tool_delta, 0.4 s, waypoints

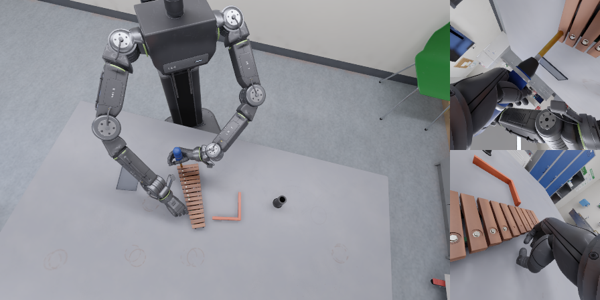R -143 1125 184, 11 99 -9, 74 -14 -66, 3, tips 14 28 90, 15 51 91, 5 37 62, -8 34 55, -17 33 50. L -186 980 352, -77 12 -63, 59 -26 -77, 0, tips 20 -49 101, 17 -57 103, 4 -36 104, -10 -42 100, -23 -44 91. Base. Camera 1137, 5 92 40, 100 -5 0

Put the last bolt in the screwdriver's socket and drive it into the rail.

R500500500500500500501t500500500i499500500m500500500r500500500l500500500 L502500500500499500500t500484491i500507499m500504498r500501500l501500500 B500500500
